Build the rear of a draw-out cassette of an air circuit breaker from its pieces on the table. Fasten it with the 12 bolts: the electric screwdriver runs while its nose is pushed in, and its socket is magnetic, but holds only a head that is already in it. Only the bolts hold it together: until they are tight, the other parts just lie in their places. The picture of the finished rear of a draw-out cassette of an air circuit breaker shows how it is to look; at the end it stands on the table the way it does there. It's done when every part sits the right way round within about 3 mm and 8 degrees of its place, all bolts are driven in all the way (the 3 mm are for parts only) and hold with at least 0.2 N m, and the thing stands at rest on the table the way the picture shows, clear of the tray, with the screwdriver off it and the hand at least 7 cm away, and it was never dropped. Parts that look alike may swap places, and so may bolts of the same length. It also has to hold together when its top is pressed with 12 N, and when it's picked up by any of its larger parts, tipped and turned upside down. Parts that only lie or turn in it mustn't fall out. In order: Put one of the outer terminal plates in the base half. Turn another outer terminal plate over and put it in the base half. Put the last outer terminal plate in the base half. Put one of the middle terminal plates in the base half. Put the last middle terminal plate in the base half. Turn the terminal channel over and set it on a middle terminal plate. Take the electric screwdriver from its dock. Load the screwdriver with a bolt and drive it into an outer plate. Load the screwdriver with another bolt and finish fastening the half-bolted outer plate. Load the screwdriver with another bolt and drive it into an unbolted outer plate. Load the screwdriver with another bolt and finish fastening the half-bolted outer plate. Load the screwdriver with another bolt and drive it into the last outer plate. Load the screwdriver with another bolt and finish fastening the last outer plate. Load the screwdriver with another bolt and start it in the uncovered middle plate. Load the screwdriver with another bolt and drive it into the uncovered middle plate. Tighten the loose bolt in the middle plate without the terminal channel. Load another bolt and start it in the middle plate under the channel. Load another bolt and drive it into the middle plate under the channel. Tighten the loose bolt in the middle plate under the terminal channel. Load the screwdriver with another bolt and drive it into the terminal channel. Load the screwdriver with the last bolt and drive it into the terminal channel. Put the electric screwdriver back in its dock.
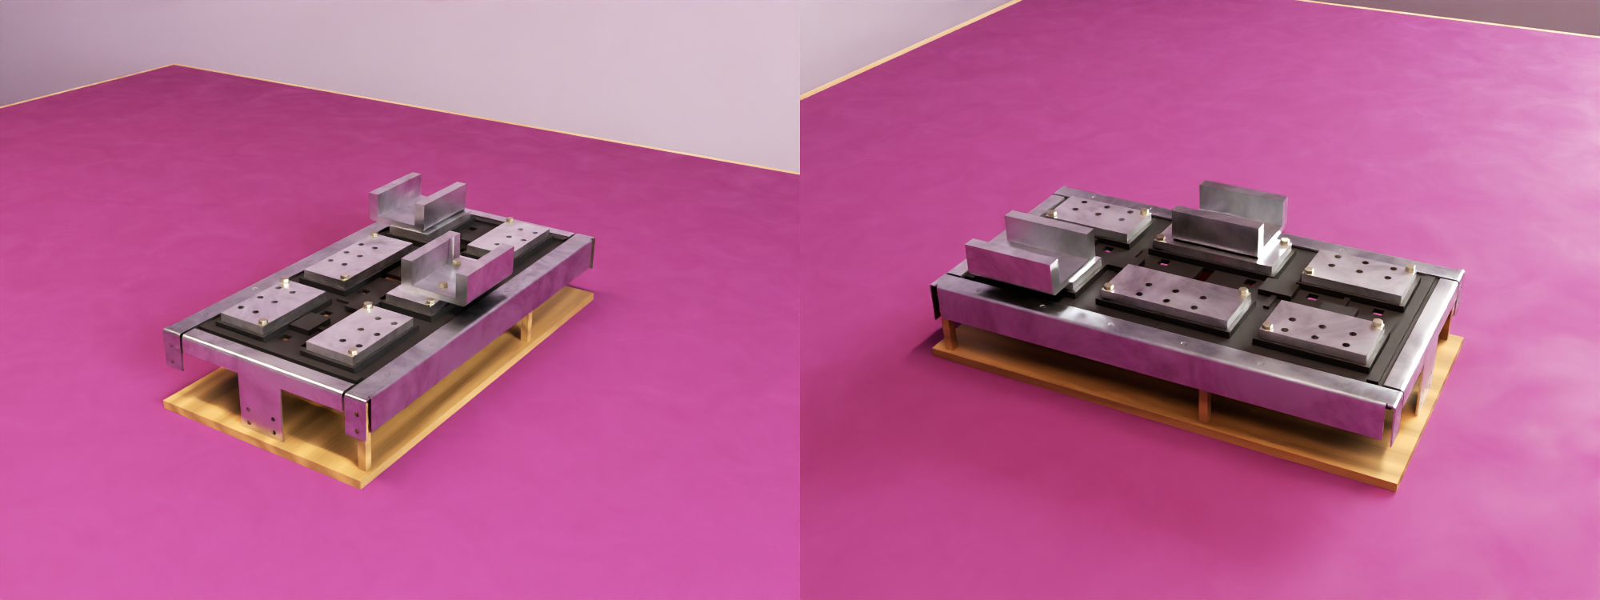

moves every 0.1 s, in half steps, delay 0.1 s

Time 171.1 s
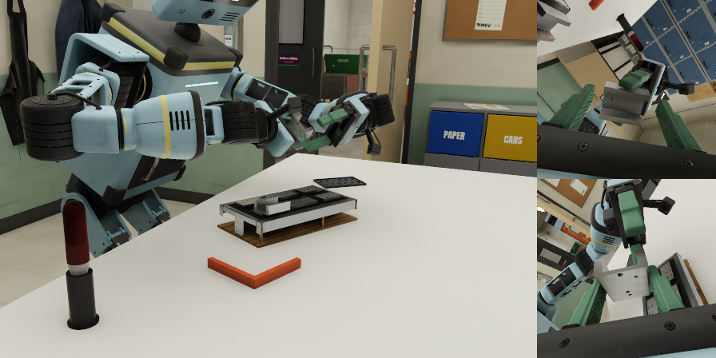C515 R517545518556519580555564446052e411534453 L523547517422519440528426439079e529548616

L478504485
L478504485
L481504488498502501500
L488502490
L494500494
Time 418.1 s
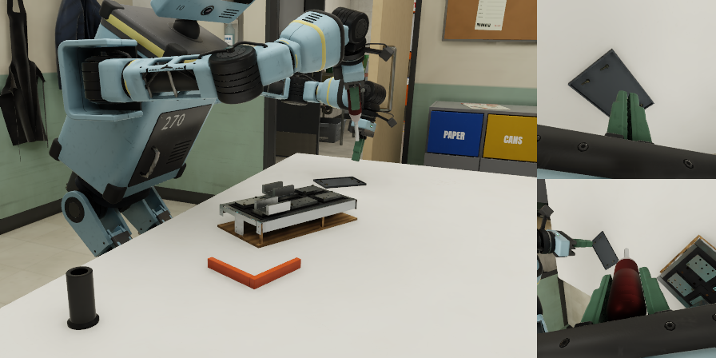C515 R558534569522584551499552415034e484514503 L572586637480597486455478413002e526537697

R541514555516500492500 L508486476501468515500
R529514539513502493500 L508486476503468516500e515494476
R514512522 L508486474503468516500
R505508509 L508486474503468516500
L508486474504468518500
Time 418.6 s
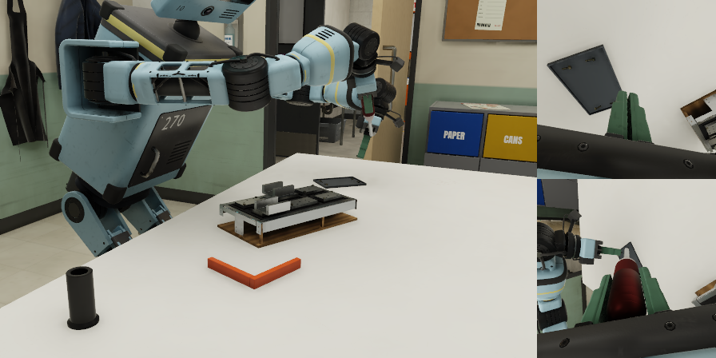C515 R568537583527575561502563422034e488519513 L574583631471594479488475404002e530536690

L508488474506468517500
L508488474506468517500
L506488476506468517500
R498498501 L506486475506470517500
L506484475507470519500
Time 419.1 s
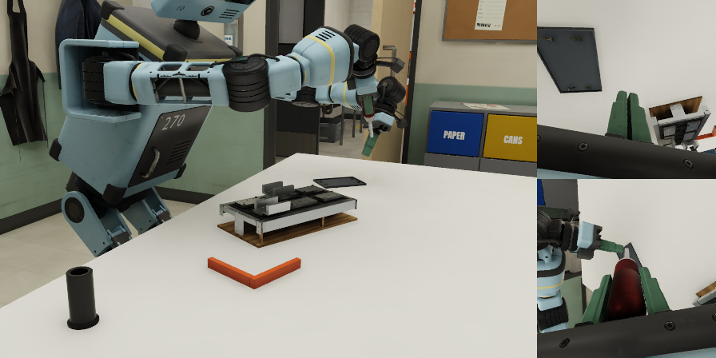C515 R568538583527575561502563422034e488519513 L576579624463589474521480404002e534536682

L506484475507470521500
L505484473509470520500
L503484473509470518500
L502484476509472518500
L502484476509472520500
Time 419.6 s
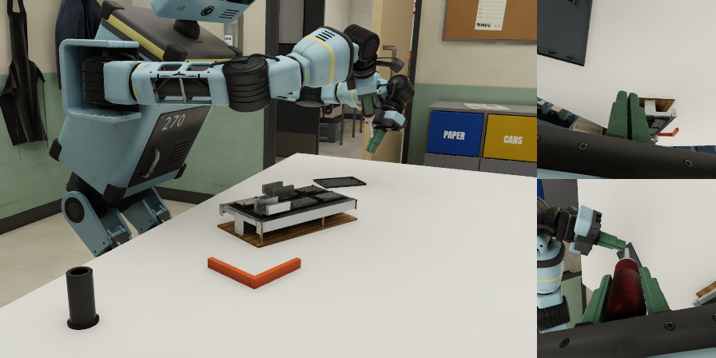C515 R568538583527575561502563422034e488519513 L578575617456584468550494414002e537535674

L499484475510472522500
L498482475510472522500
L496480476511474519500
L494478477510478517500
L493478479508482516500
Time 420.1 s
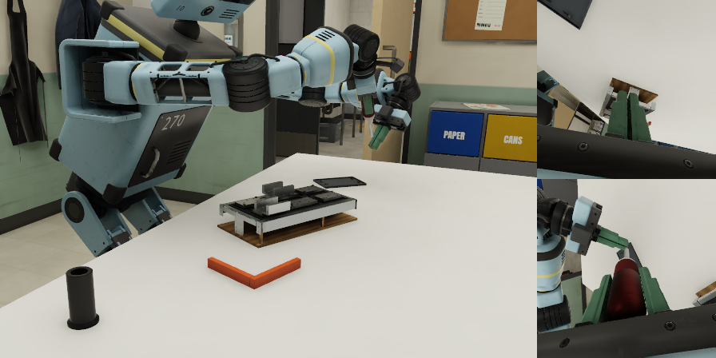C515 R568538583527575561502563422034e488519513 L578570610449577463570513430002e539533667

L493480481507486513500
L493484486503490508500
L495488491
L497492497
L499494498
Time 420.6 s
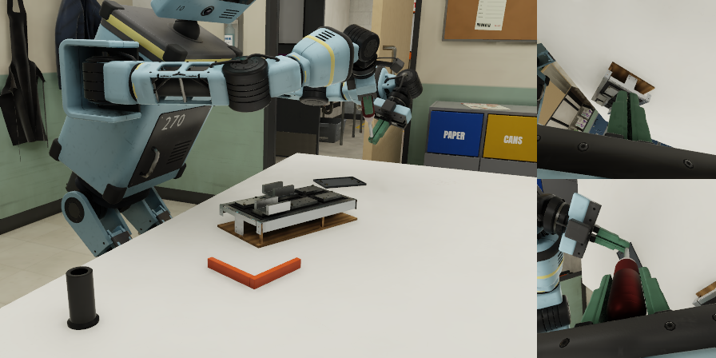C515 R568537583527575561502563422034e488519513 L576565606446574460576523439002e539532665

hold
hold
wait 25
L499498498
L499494496
L498492494
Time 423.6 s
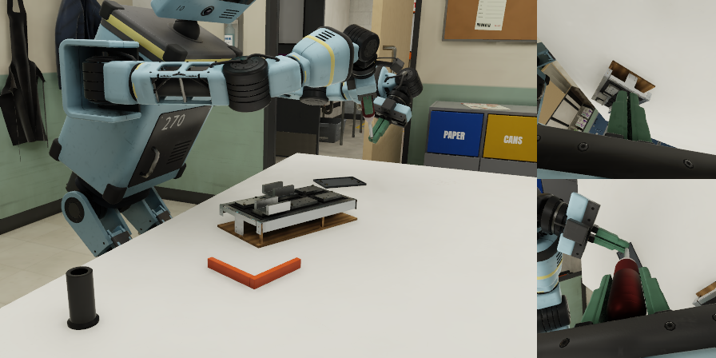C515 R568538583527575561502563422034e488519513 L576564605446574460576523439002e539532665

L499494496
L499496496
L499496496
hold
hold
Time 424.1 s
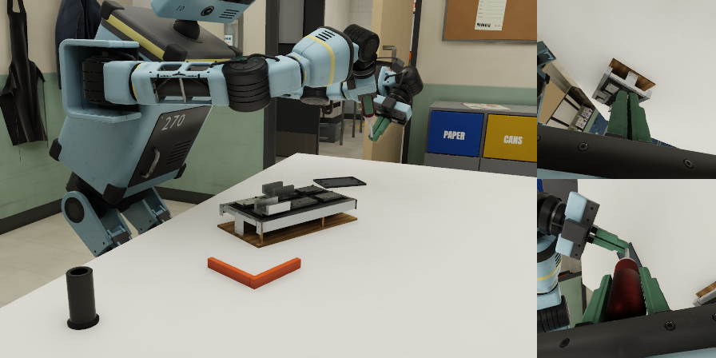C515 R568537583527575561502563422034e488519513 L576563604446574460576523439002e539531664

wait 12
L502496499
L503496501
R500500500500498500500 L503496501
L500496500
L499494496
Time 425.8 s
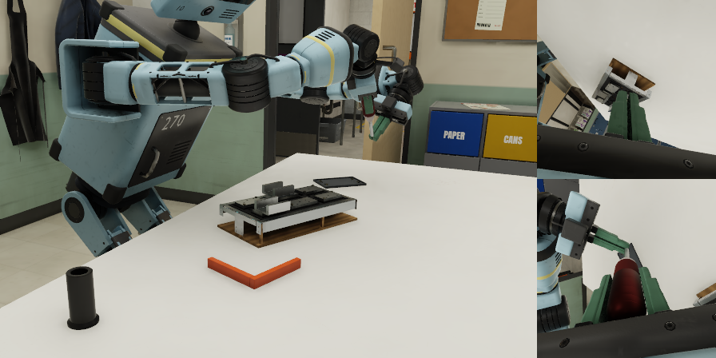C515 R568537583527574562503563423034e488519513 L576563604446574460576523439002e539531664

L496494495
L495490493
R499502503 L497488491
L497488492
L498492494499500503500
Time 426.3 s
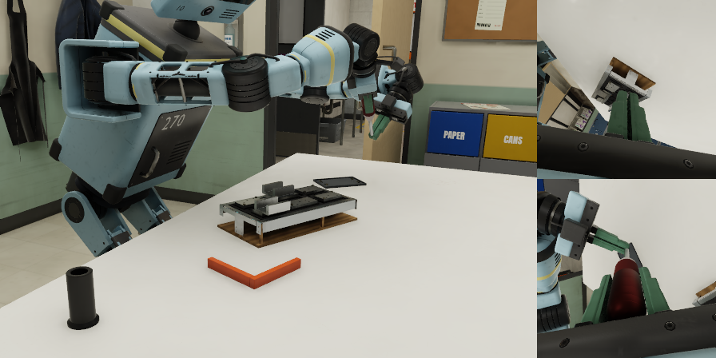C515 R568537583527574561503563422034e488519513 L576561603446575461576523439002e539531664

L500498500
L501504504
hold
L501500502
hold
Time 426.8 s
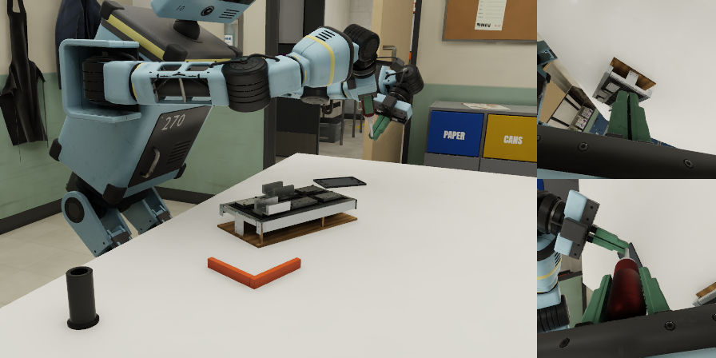C515 R568537583527574561503563423033e488519513 L576562604446574461576523439001e540531664

hold
hold
hold
hold
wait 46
L499500498500500500514
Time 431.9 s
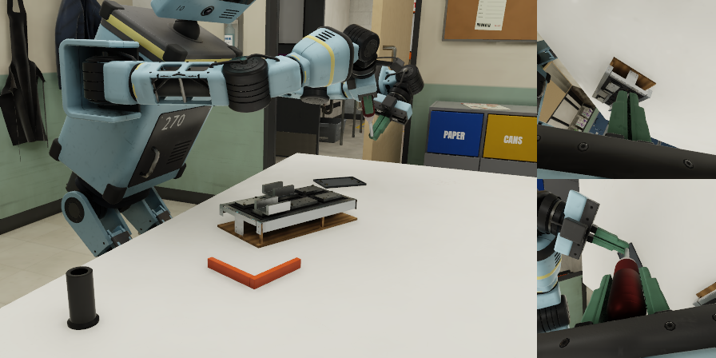C515 R568537583527574561503563423033e488519513 L576562604446574460576523439001e540531664

L499500498500500500511
hold
L501500502
hold
L503496503
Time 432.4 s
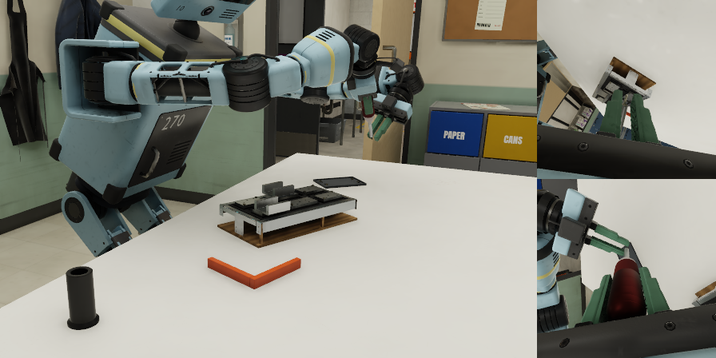C515 R568538583526575561503563422033e488519514 L576562604446574460576523439012e540531663

L508490506499500498500
R496494495 L513484512499504496500
R492490488498500501500 L515482518497508492500
R482486473492500503500 L514484521495514485500e500478511
R468486458486500507500 L507488525493518481500
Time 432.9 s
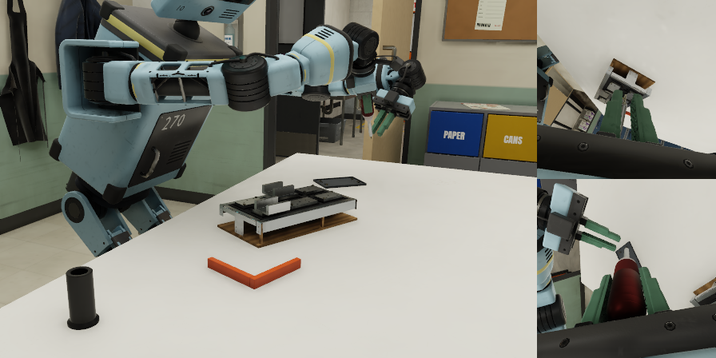C515 R566536582526576560502562421033e488518512 L579558607447576461574519436012e540528662

R451488445478500510500 L499496528492522477500
R437494437472500512500 L491504529491526476500
R428504434469500515500e474466452 L484510527493528475500e489500553
R423512434467500516500 L481514524493526475500
R419520433466500517500 L481514524494528477500
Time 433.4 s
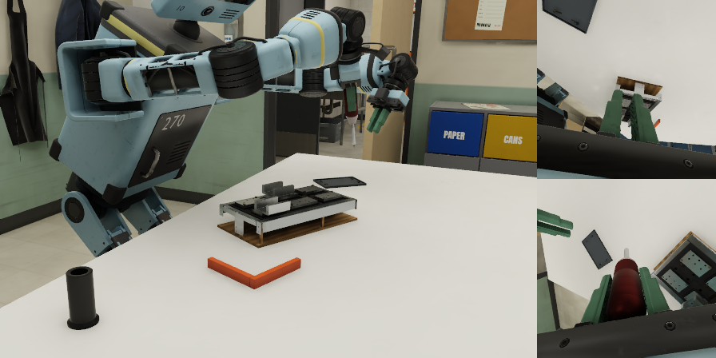C515 R551536566518590540497541409033e483511501 L577559614457584467559499419012e538526673

R416528439466500517500 L481516524494528477500
R420536442466500517500 L480516520494528477500
R426540448467500516500 L478518521496530478500
R440544456473500514500 L479518518496530478500
R456546465479500512500 L478518516496530478500
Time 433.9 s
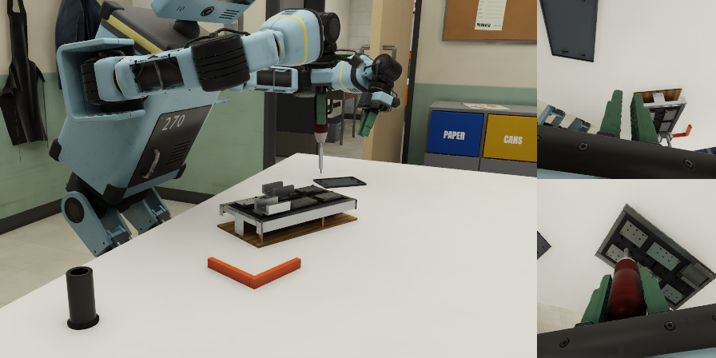C515 R531545550505599510493510401033e477508490 L571564620468591474533485407012e534528685

R473544478486500509500 L478518516499532479500
R486536490491500505500 L479518518499532479500
R494526496 L479518518499530479500
R497514499 L479518518500532481500
R499504498 L478518516502532482500
